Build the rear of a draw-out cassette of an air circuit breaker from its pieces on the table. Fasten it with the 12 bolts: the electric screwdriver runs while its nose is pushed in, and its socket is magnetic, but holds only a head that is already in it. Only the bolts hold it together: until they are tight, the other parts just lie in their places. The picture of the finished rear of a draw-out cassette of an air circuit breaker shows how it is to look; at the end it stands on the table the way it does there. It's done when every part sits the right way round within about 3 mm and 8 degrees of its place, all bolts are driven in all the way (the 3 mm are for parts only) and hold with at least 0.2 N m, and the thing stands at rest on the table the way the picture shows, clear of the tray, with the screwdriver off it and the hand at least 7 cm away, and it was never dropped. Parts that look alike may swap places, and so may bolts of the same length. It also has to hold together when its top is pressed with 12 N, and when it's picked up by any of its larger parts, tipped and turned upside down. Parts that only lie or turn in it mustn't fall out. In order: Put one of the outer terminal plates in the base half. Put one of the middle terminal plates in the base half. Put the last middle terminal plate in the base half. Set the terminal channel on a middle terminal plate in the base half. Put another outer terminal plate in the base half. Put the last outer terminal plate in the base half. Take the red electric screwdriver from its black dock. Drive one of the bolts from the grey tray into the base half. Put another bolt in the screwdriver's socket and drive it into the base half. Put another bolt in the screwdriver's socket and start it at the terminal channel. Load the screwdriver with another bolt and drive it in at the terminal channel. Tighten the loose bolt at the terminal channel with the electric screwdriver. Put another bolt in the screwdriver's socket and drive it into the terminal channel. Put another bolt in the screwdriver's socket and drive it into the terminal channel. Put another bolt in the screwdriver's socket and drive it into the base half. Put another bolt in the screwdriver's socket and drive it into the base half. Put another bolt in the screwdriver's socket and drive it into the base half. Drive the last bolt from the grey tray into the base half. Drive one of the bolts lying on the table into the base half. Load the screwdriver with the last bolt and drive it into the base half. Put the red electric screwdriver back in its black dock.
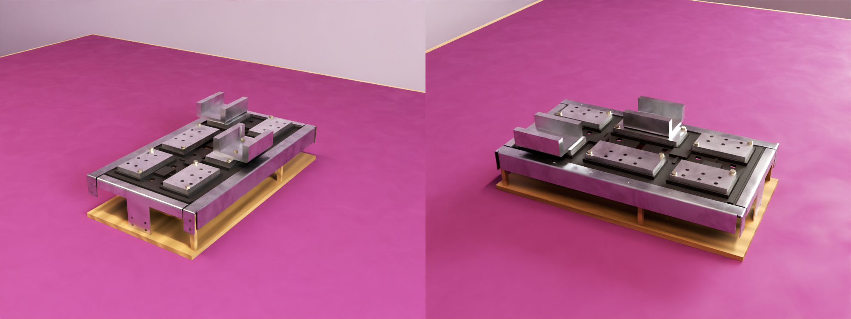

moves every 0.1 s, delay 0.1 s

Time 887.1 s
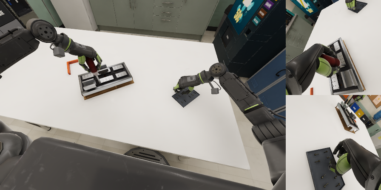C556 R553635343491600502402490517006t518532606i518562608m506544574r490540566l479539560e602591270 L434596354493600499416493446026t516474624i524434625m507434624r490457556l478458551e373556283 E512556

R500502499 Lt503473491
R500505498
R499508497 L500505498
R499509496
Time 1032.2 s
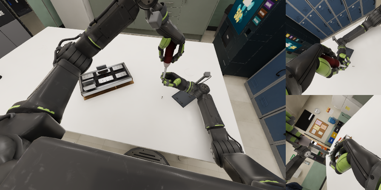C556 R520604340409481462461500592000t519541606i520554607m507545563r490543556l478542551e575618260 L523572341496600499400496496026t514477624i523436625m506435624r490457556l478458551e438561325 E512556

hold
hold
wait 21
R500497500
R501496501
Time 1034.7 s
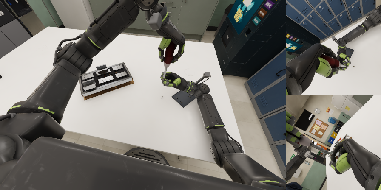C556 R520605340409481462461500592000t519541606i520554607m507545563r490543556l478542551e575618260 L523572341497600500400497496026t514477624i523436625m506435624r490457556l478458551e438561325 E512556

R502496501
R502496501
hold
R501497499 Lt501485497
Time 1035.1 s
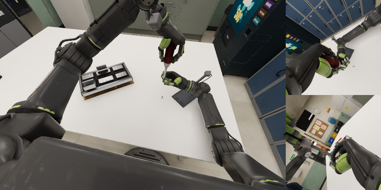C556 R521603341409481462461500592000t519541606i520554607m507545563r490543556l478542551e575617261 L523572341497600500400497496026t514477624i523436625m506435624r490457556l478458551e438561325 E512556

R500498499
R499498499
R498498499
hold
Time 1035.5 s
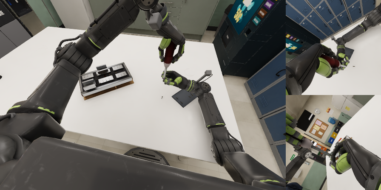C556 R521603341409481462461500592000t519541606i520554607m507545563r490543556l478542551e575617261 L523572341497600500400497496026t515477624i523436625m506435624r490457556l478458551e438561325 E512556

R499498498
R500497498t501504498
R501497499
hold
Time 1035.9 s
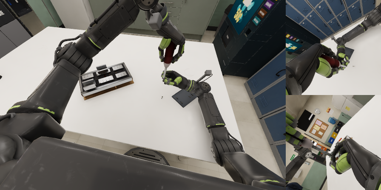C556 R521602341409481462461500592000t519541606i520554607m507545563r490543556l478542551e575617261 L523572341497600500400497496026t515477624i523436625m506435624r490457556l478458551e438561325 E512556

R500498501
R499498501
R498498499
R498497497
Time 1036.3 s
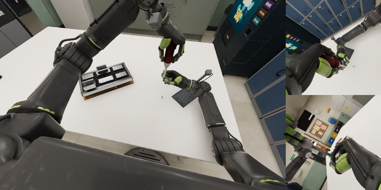C556 R521602341410481462461500592000t519541606i520554607m507545563r490543556l478542551e575617261 L523572341497600500400497496026t514477624i523436625m506435624r490457556l478458551e438561325 E512556

hold
R500498498
R500498499
R500498500
R500499500
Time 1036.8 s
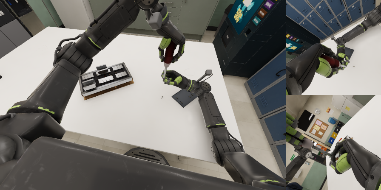C556 R521602341409481462461500592000t519541606i520554607m507545563r490543556l478542551e575617261 L523572341496600500400496496026t515477624i523436625m506435624r490457556l478458551e438561325 E512556

R500501499
R499502499
R499502499
hold
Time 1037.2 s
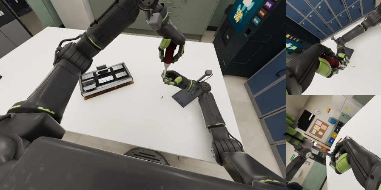C556 R521602341410481462461500592000t519541606i520554607m507545563r490543556l478542551e575617261 L523572341497600500400497496026t515477624i523436625m506435624r490457556l478458551e438561325 E512556

hold
hold
hold
R500500499
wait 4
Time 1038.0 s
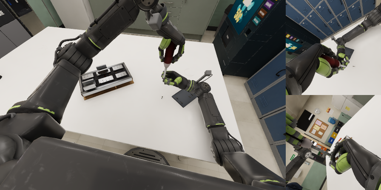C556 R521603341409481462461500592000t520541606i520554607m507545563r490543556l478542551e575617261 L523572341497600500400497496026t515477624i523436625m506435624r490457556l478458551e438561325 E512556

hold
Rt499504498
hold
R499499499
hold
hold
hold
hold
hold
hold
hold
hold
hold
Lm500506498
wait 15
Rt500502499i500498499
Rt500499500i500501500
Rt500497500i500503500
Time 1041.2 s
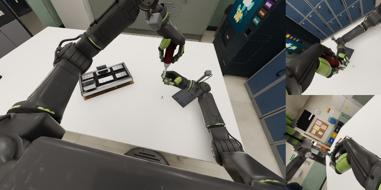C556 R521603341409481462461500592000t519541606i520554607m507545563r490543556l478542551e575617261 L523572341497600500400497496026t515477624i523436625m506435625r490457556l478458551e438561325 E512556

Rt500495500i500505500
R500499499
Rt499496500i499503500m500499504r500498502l500499501
Rm500500506r500499504l501498505
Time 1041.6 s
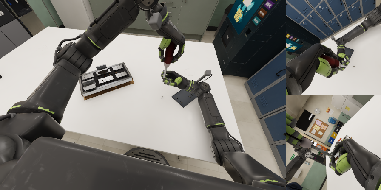C556 R521603341409481462461500592000t519537606i520558607m507545563r490543556l478542551e575617261 L523572341497600500400497496026t515477624i523436625m506434625r490457556l478458551e438561325 E512556

Rt499498501i499501501m500500506l500499504
Rm499500506r500499507l501499506
Rm499499505r500499505
Rm500499504r500499505l501499504
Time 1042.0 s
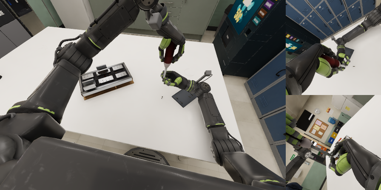C556 R521603341409481462461500592003t518534606i519560608m507544570r490541561l478540555e575617261 L523572341497600500400497496026t515477624i523436625m506434625r490457556l478458551e438561325 E512556

Rm500500502l500500502
R500499499m500500501
R501500499t500501500i500499500m500500501l500500501
R504501500t500501499i500498499
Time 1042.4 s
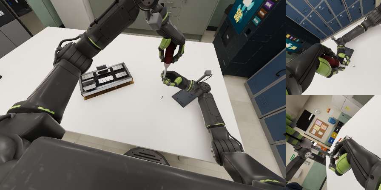C556 R521603341409481462461500592003t518534607i519560608m506544574r490540566l479539559e575617261 L523572341497600500400497496026t515477624i523436625m506434625r490457556l478458551e438561325 E512556

R508502502502500499500t500504498i500496498m500500498r500500498l500500499 L500497499
R516505503508500494500t500504498i500496498m500500497r500500497l501500497 L498496500
R523508504515501489500t500504498i501496498m500500497 L495494501
R530510504522500483500t500498501i500502501m500500502r500500502l500500501 L487494505500498500500
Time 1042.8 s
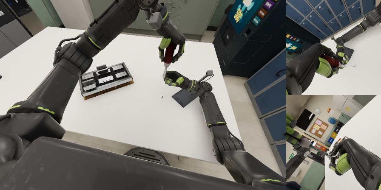C556 R525605342409486461461497592000t518537605i519557607m506543572r490540564l479539558e577616263 L523572341497600500400497496026t515477624i523436625m506434625r490457556l478458551e438561325 E512556

R533510503529498477500t499496502i499504502m500500502r500500502 L477495511500495500500
R536511502533496474500i499505502m500500502r500500502 L467498517500493500500
R537513501534493473500m500500501r500500501l500500501 L459501521500492500500
R537515500533490472500t500497500i500502500 L455503523500492501500
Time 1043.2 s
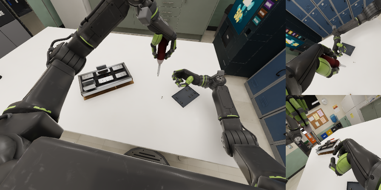C556 R539612344412530462455474585001t517535606i518559608m506543573r490540565l479539559e585608268 L514571346497600500401497490026t515477624i523436625m506434625r490457556l478458551e431561325 E512556

R536517499532487471500t500498500 L455504522500492501500e468502491
R534518498530484471500 L456504522500492500500
R533519497527483470500 L455503522500492500500
R530520498525482469500 L455505522500493500500
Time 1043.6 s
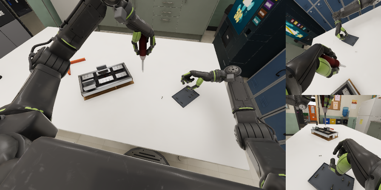C556 R556622344442577475427465559005t517532606i518561608m506543574r490540566l479539559e593599271 L495574356497600499403496477026t515477624i523436625m506434625r490457556l478458551e418563321 E512556

R525521498522480469500 L456505522500493500500
R520520499517482473500 L457506522500493501500
R515518499513487479500 L457506523500493501500
R510513498508491487500 L457506523500492500500
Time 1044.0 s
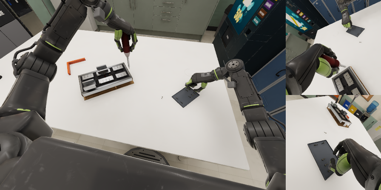C556 R569632344487599494404489527005t517532606i518561608m506543574r490540566l479539559e598595271 L476577366497600498406496467026t515477624i523436625m506434625r490457556l478458551e408564316 E512556

R505507498504496493500 L457507523501492500500
L457510522501492501500
R500500499 L457511521500491501500
L461513519500492500500e490499493
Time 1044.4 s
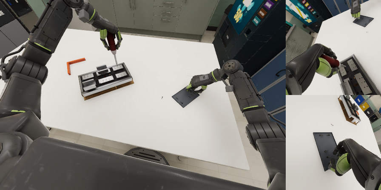C556 R573636345500600501402500519005t517532606i518561608m506543574r490540566l479539559e599595269 L457581377497600498410496456026t515476624i523436625m506434625r490457556l478458551e401565312 E512556

R499499499500499500500 L469516515500494500500
L479516510501496501500
L489514504501497501500
L496508501
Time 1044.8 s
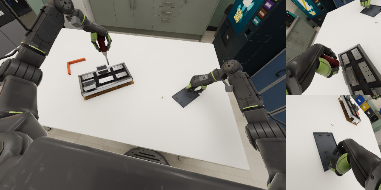C556 R573637345501600501402500518005t517532606i518561608m506543574r490540566l479539559e599595270 L443589384497600497415496448026t515476624i523436625m506434625r490457556l478458551e398566310 E512556

L499504499500500500500
L500501499
L501499499
hold
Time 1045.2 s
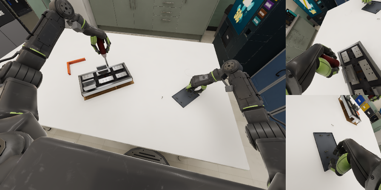C556 R573637345500600501402500518005t517532606i518561608m506543574r490540566l479539559e599595270 L442592385497600497415496447026t515476624i523436625m506434625r490457556l478458551e397567309 E512556

hold
hold
hold
hold
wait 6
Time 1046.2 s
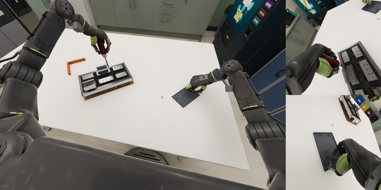C556 R573637345500600501402500518005t517532606i518561608m506543574r490540566l479539559e599595270 L442592385497600498415496447026t515476624i523436625m506434625r490457556l478458551e397567309 E512556

hold
hold
hold
hold
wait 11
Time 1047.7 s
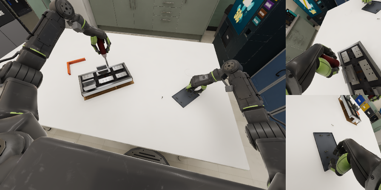C556 R573637345500600501402500518005t517532606i518561608m506543574r490540566l479539559e599595270 L442592385497600498415496447026t515476624i523436625m506434625r490457556l478458551e397567309 E512556

hold
hold
hold
hold
hold
hold
Lt501485496
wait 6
Lm500507497
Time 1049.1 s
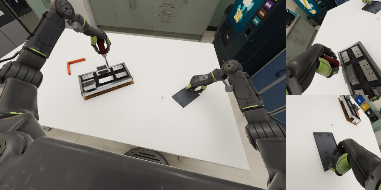C556 R573637345500600501402500518005t517532606i518561608m506543574r490540566l479539559e599595270 L442592385497600498415496447026t515476624i523436625m506434625r490457556l478458551e397567309 E512556

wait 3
Lm500507498
L500498499
L500499499
L500501498
L500502498
L500501498
L500501498
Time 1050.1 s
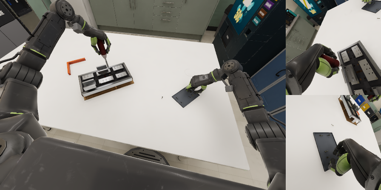C556 R573637345500600501402500518005t517532606i518561608m506543574r490540566l479539559e599595270 L442593385497600498415496447026t515476624i523436625m506434625r490457556l478458551e397568309 E512556

L500501499
L500501499
L501501499m500507497
L501500498
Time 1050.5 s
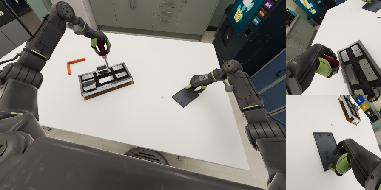C556 R573637345500600501402500518005t517532606i518561608m506543574r490540566l479539559e599595270 L441594385497600498415496447026t515476624i523436625m506434625r490457556l478458551e397568309 E512556

L501499498
hold
L500498499
hold
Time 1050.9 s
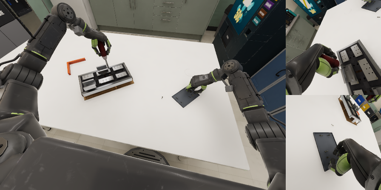C556 R573637345500600501402500518005t517532606i518561608m506543574r490540566l479539559e599595270 L442595385497600498415496447026t515476624i523436625m506434625r490457556l478458551e397569308 E512556

Lt500486496
hold
L501499499t501479494i499509498m500510496
L501501499t502475492i499511497m499512495
L501504498t502472491i498513496m499514495
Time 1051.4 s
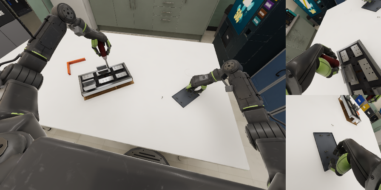C556 R573637345500600501402500518005t517532606i518561608m506543574r490540566l479539559e599595270 L442596385497600498415496447025t515476624i524437625m507435624r490457556l478458551e397569308 E512556

R501499499 L500506498i498513496m499514495
L500505499
hold
L500505499
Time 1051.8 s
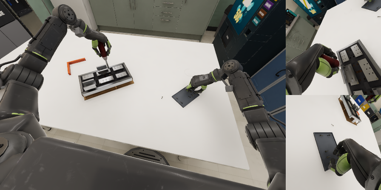C556 R573637345500600501402500518005t517532606i518561608m506543574r490540566l479539559e598595270 L442596385497600498415496447025t515476624i524438625m506435625r490457556l478458551e397569309 E512556

hold
L499506499
hold
hold
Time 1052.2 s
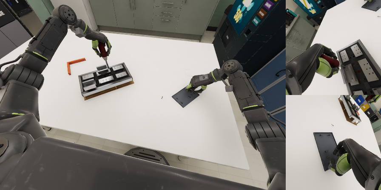C556 R573637345500600501402500518005t517532606i518561608m506543574r490540566l479539559e598595270 L442597385497600498415496447025t515476624i524438625m506435625r490457556l478458551e397569309 E512556

L499506498
hold
hold
hold
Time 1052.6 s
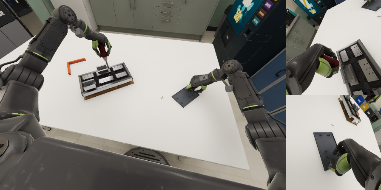C556 R573637345500600501402500518005t517532606i518561608m506543574r490540566l479539559e598595270 L442597385497600498415496447025t515476624i524438625m506435625r490457556l478458551e397569309 E512556

hold
hold
hold
hold
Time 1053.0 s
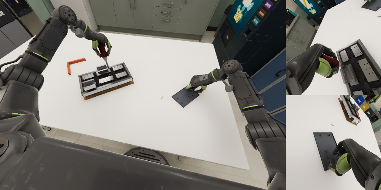C556 R573637345500600501402500518005t517532606i518561608m506543574r490540566l479539559e598595270 L442597385497600498415496447025t515476624i524438625m506435625r490457556l478458551e397569309 E512556

hold
L500506499
hold
hold
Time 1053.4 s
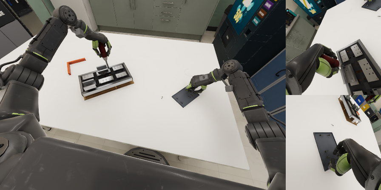C556 R573637345500600501402500518005t517532606i518561608m506543574r490540566l479539559e598595270 L442597385497600498415496447025t515476624i524438625m506436625r490457556l478458551e397570309 E512556

hold
L499506498
hold
hold
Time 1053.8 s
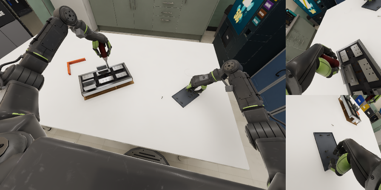C556 R573637345500600501402500518005t517532606i518561608m506543574r490540566l479539559e598595270 L442597385497600498415496447024t515476624i524438625m506436625r490457556l478458551e397570309 E512556

hold
L499506499
hold
hold
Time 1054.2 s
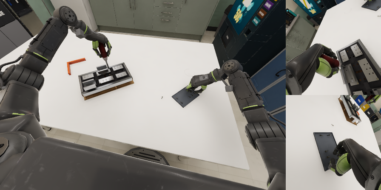C556 R573637345500600501402500518005t517532606i518561608m506543574r490540566l479539559e598595270 L442598385497600498415496447024t515476624i524438625m506436625r490457556l478458551e397570309 E512556

hold
hold
hold
L499506498
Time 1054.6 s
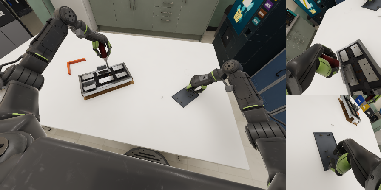C556 R573637345500600501402500518005t517532606i518561608m506543574r490540566l479539559e598595270 L442598385497600498415496447024t515476624i524438625m506436625r490457556l478458551e397570309 E512556

hold
hold
L499506499
hold
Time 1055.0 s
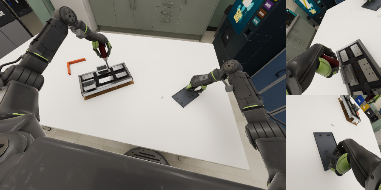C556 R573637345500600501402500518005t517532606i518561608m506543574r490540566l479539559e598595270 L442598385497600498415496447024t515476624i524438625m506436625r490457556l478458551e397570309 E512556

hold
hold
R500500499t500499500i499501500
R500502498
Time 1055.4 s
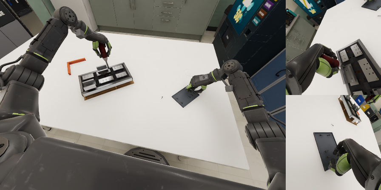C556 R573637345500600501402500518005t517532606i518561608m506543574r490540566l479539559e598595270 L442598385497600498415496447024t515476624i524438625m506436625r490457556l478458551e397570309 E512556

R500505497500499500500
R500508496i500501500 L499506498
R500509496500498500500
R500507497 L500506498
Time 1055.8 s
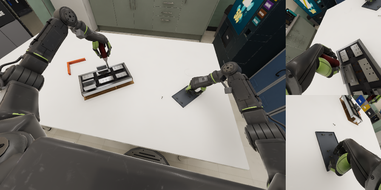C556 R573639344500600501402500517006t517532606i518562608m506543574r490540566l479539559e598596270 L442598385497600498415496447024t519476624i524437625m506437624r490457556l478458551e397570309 E512556

R499505498 Lt494472491i498514496
R499503498
R499502499
Lt496472490
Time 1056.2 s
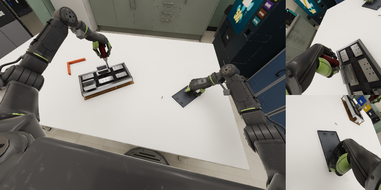C556 R573642343500600501401500516006t517532606i518563608m506543574r490540566l479539559e598597269 L442598385497600499415496447024t518476624i524437626m505436624r490457556l478458551e397570309 E512556

hold
Lt496472490
hold
Lt496472490
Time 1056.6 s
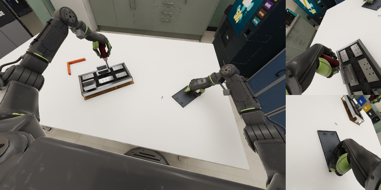C556 R572642343500600501401500516006t517532606i518562607m506543574r490540566l479539559e598597269 L442598385497600498415497447024t517477624i524438626m505436624r490457556l478458551e397570309 E512556

Rt500502500i500499500 Li498512496
R500501500t501504499i501497499m500500498r500500498l500500498
Rt501505498i501495498m500500497r500500497l501500497 Lt496471491
Rt501505497i501495498m500500497
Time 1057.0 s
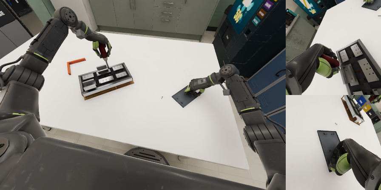C556 R572642344500600501401500516003t518534606i519561607m506543573r490540565l479539559e598597269 L442598385497600498415497447024t517477624i524438626m505436624r490457556l478458551e397570309 E512556

Rt500504498i500496499m500500497r500500497l501501497 Lt495471491
R500500499t500503499m500500497r500500497
R500501499t500502500i500498500m500500497l500500498
Rt500502500i500498500m500500497r500500497l500500498
